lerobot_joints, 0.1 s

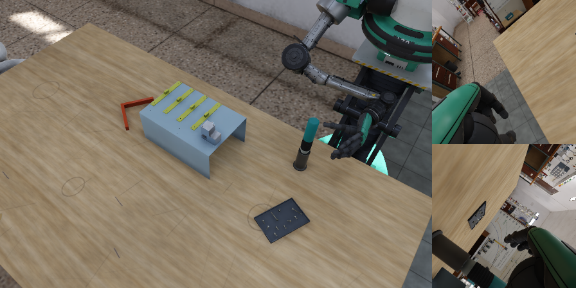R joints 53 18 -94 111 -32 -108 4, 442 -41 143, 61 -78 -15, 77 63 -13, 96, tips 15 -12 123, 21 106 124, 4 106 125, -12 106 121, -27 101 104. L joints 29 58 -8 116 52 -85 26, 503 325 241, 0 0 -100, -100 1 0, 11, tips 15 -29 124, 15 -65 125, 7 -43 74, -10 -40 66, -22 -39 59. Torso joints 265. Base. Camera 1222 88 1013, -50 -37 -78, -59 80 -1
{"right_j1.pos": 53.1, "right_j2.pos": 18.4, "right_j3.pos": -93.9, "right_j4.pos": 110.7, "right_j5.pos": -31.6, "right_j6.pos": -107.9, "right_j7.pos": 4.4, "right_grip.pos": 100, "right_thumb_x.pos": 14.7, "right_thumb_y.pos": -11.8, "right_thumb_z.pos": 123.1, "right_index_x.pos": 21.4, "right_index_y.pos": 105.6, "right_index_z.pos": 124.3, "right_middle_x.pos": 3.9, "right_middle_y.pos": 106.3, "right_middle_z.pos": 125.0, "right_ring_x.pos": -12.2, "right_ring_y.pos": 106.5, "right_ring_z.pos": 121.4, "right_little_x.pos": -27.3, "right_little_y.pos": 101.2, "right_little_z.pos": 103.9, "left_j1.pos": 29.4, "left_j2.pos": 58.2, "left_j3.pos": -8.4, "left_j4.pos": 116.4, "left_j5.pos": 52.1, "left_j6.pos": -84.5, "left_j7.pos": 26.3, "left_grip.pos": 11, "left_thumb_x.pos": 14.9, "left_thumb_y.pos": -28.7, "left_thumb_z.pos": 124.1, "left_index_x.pos": 15.5, "left_index_y.pos": -65.3, "left_index_z.pos": 125.4, "left_middle_x.pos": 6.6, "left_middle_y.pos": -43.2, "left_middle_z.pos": 73.9, "left_ring_x.pos": -9.7, "left_ring_y.pos": -40.1, "left_ring_z.pos": 66.2, "left_little_x.pos": -21.5, "left_little_y.pos": -38.8, "left_little_z.pos": 59.1, "t1.pos": 264.7, "forward.pos": 0.0, "left.pos": 0.0, "turn_left.pos": 0.0}

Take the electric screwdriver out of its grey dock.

{"right_j1.pos": 52.2, "right_j2.pos": 20.8, "right_j3.pos": -94.8, "right_j4.pos": 108.7, "right_j5.pos": -32.6, "right_j6.pos": -104.3, "right_j7.pos": 6.6, "right_grip.pos": 100, "right_thumb_x.pos": 14.7, "right_thumb_y.pos": -11.3, "right_thumb_z.pos": 123.9, "right_index_x.pos": 21.4, "right_index_y.pos": 105.7, "right_index_z.pos": 124.4, "right_middle_x.pos": 4.1, "right_middle_y.pos": 105.6, "right_middle_z.pos": 125.2, "right_ring_x.pos": -12.2, "right_ring_y.pos": 106.4, "right_ring_z.pos": 122.2, "right_little_x.pos": -28.2, "right_little_y.pos": 104.5, "right_little_z.pos": 102.2, "left_j1.pos": 29.4, "left_j2.pos": 58.2, "left_j3.pos": -8.4, "left_j4.pos": 116.5, "left_j5.pos": 52.2, "left_j6.pos": -84.6, "left_j7.pos": 26.3, "left_grip.pos": 11, "left_thumb_x.pos": 15.1, "left_thumb_y.pos": -29.1, "left_thumb_z.pos": 124.1, "left_index_x.pos": 15.5, "left_index_y.pos": -64.9, "left_index_z.pos": 125.4, "left_middle_x.pos": 6.5, "left_middle_y.pos": -42.9, "left_middle_z.pos": 73.4, "left_ring_x.pos": -9.8, "left_ring_y.pos": -40.1, "left_ring_z.pos": 66.3, "left_little_x.pos": -21.4, "left_little_y.pos": -38.8, "left_little_z.pos": 59.1, "t1.pos": 264.7, "forward.pos": 0.0, "left.pos": 0.0, "turn_left.pos": 0.0}
